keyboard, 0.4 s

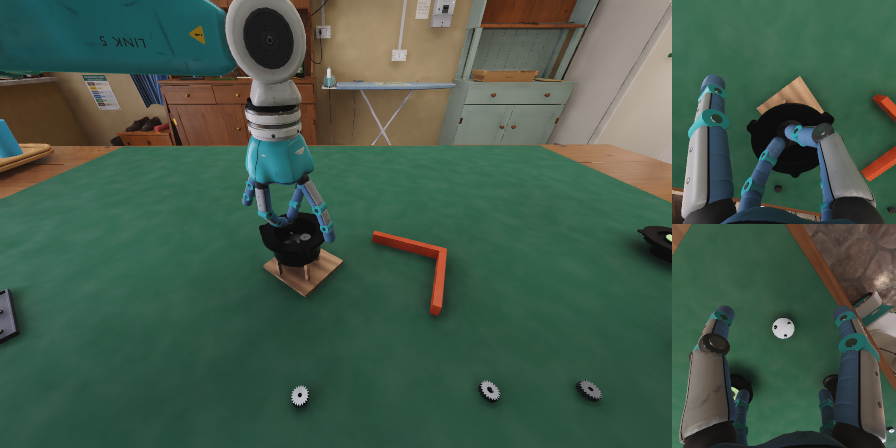R 633 186 141, 0 100 0, -100 0 -8, 126, tips 0 -73 123, 72 0 123, 0 72 123, -72 0 123. L -74 200 300, -3 100 7, 50 -4 86, 5, tips 0 11 122, 81 0 120, 0 -8 121, -75 0 122. Base. Head -3 35. Camera 297, 0 58 82, 100 0 0

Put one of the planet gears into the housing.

L> d2 f10 x5
